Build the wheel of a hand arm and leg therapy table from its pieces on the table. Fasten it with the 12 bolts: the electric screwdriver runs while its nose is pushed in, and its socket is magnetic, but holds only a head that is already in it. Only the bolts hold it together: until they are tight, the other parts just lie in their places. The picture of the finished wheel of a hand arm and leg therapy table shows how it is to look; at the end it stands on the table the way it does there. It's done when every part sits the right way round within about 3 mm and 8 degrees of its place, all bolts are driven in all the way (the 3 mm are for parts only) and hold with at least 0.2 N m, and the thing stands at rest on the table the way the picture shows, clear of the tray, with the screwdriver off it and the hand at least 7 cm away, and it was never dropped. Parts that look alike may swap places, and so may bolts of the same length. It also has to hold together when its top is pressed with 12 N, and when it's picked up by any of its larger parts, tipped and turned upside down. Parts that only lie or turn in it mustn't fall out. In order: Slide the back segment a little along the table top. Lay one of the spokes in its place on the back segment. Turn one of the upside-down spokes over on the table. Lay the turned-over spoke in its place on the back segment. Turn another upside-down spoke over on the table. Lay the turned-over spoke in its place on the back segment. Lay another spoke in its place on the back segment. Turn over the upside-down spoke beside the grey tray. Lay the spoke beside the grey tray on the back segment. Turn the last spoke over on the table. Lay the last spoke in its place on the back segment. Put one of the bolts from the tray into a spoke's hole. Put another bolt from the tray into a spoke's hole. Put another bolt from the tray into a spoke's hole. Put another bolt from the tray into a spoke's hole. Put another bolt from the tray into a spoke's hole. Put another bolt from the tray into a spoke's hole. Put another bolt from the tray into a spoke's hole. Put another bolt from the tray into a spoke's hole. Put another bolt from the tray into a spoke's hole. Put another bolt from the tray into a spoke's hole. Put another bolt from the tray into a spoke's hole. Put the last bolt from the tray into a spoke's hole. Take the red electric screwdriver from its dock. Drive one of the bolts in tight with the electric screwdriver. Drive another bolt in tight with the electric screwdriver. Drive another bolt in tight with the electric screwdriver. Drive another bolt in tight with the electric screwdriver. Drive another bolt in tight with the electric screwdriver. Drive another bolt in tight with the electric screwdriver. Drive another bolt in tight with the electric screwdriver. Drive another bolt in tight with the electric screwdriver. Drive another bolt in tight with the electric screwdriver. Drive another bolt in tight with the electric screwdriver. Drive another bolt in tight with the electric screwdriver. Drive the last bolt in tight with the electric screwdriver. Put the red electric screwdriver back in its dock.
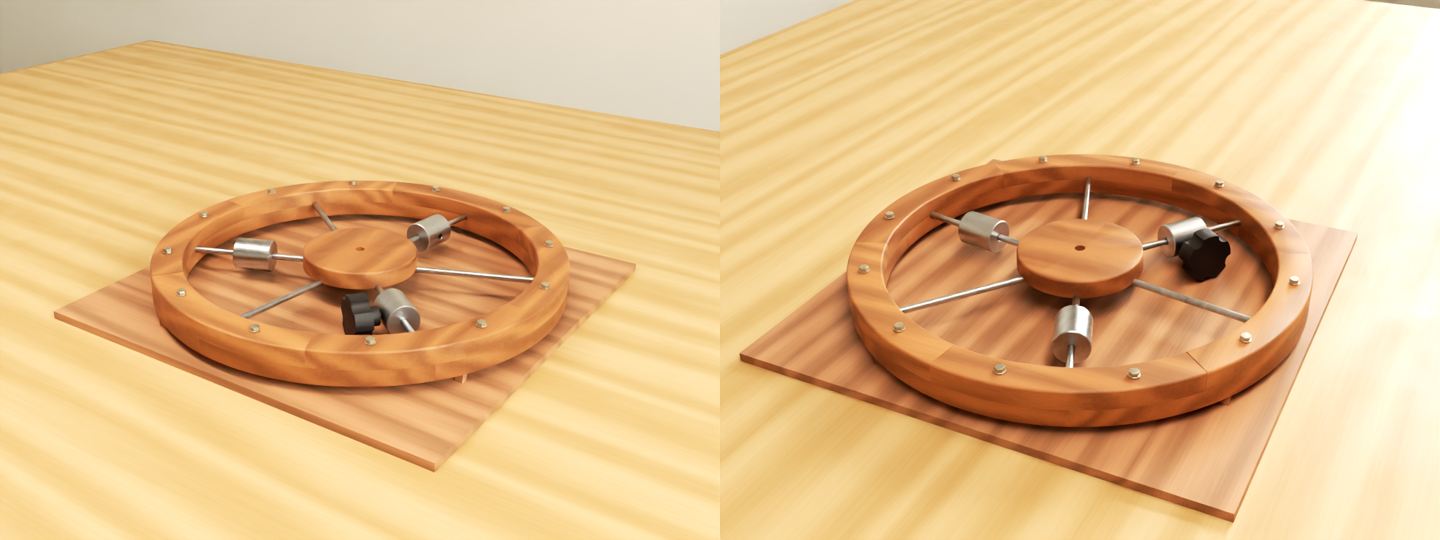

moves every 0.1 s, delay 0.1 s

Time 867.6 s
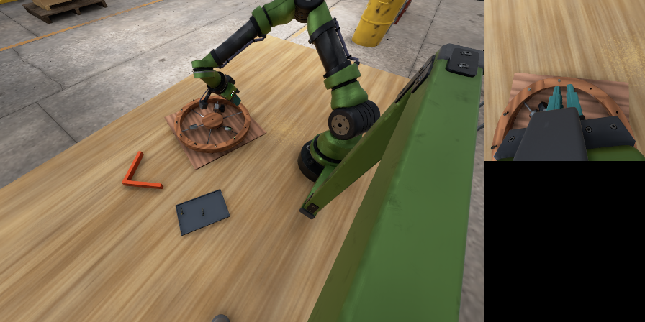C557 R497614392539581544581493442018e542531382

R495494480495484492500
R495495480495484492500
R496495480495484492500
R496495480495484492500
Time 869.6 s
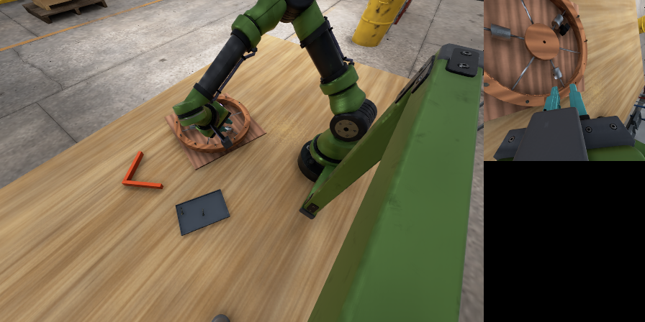C557 R489609353525576560554438556025e528526360

R496500484497484490500e492503491
R496501483498484490497
R496501483498485490500
R497500483498485490500
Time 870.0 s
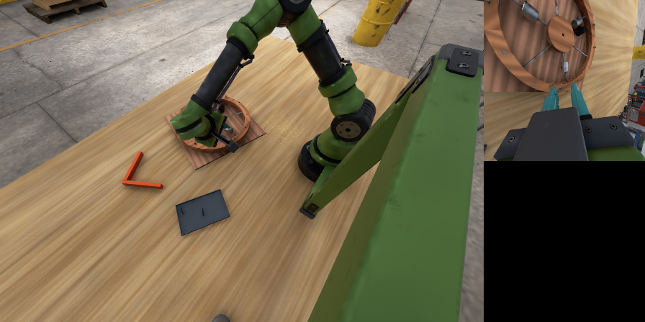C557 R487609345522575563529433569024e524527355

R497500483498484490500
R496500483498484491500
R496500483498484490500
R496500483498484490500
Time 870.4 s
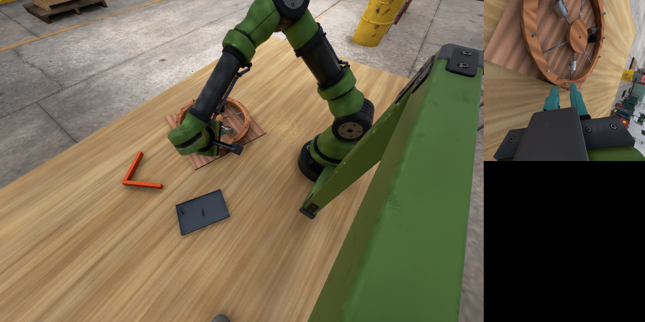C557 R486609338517573566501433574024e521527350

R496499484498485490500e493503490
R495499484499485490500
R495500483499484490500
R496500483499484490500
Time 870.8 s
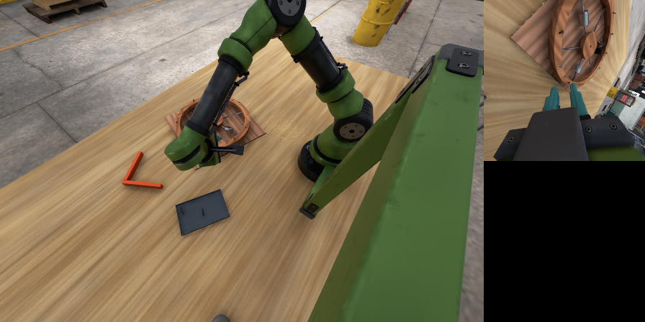C557 R484609330513572568474437573024e519528344

R497499483499484490500
R497500482500485489500
R496501482500485489500
R496501482500484490500
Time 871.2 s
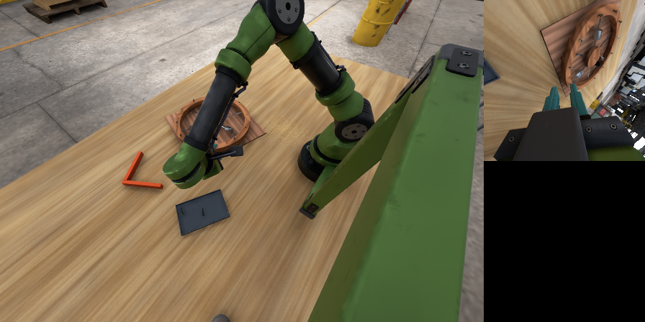C557 R482609324509571570451442565024e517528337

R496501481500484490500e494505487
R496502481500485489500
R496503482500485489500
R496503482501485489500
